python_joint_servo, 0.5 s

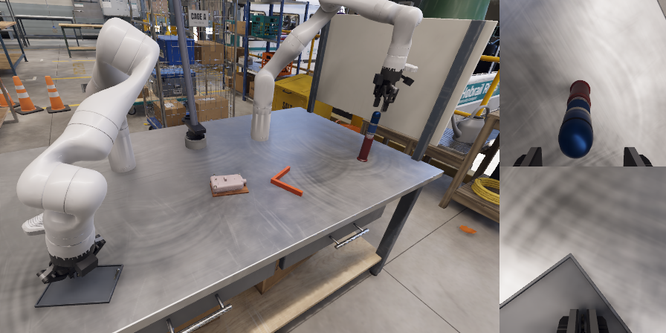R joints 7 63 39 69 -17 75 -127, 545 -498 39, -37 -18 -91, -45 89 0, 6. L joints -60 36 -43 74 24 79 138, 472 635 264, 0 0 -100, 87 -50 0, 63. Camera 1053 -381 554, -71 47 -52, 52 85 6
right.servo_j([0.125, 1.093, 0.676, 1.212, -0.299, 1.302, -2.217])
right.gripper.move(0.006)
left.servo_j([-1.045, 0.631, -0.757, 1.285, 0.424, 1.385, 2.406])
left.gripper.move(0.063)

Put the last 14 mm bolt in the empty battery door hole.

right.servo_j([0.189, 1.043, 0.647, 1.340, -0.206, 1.121, -2.019])
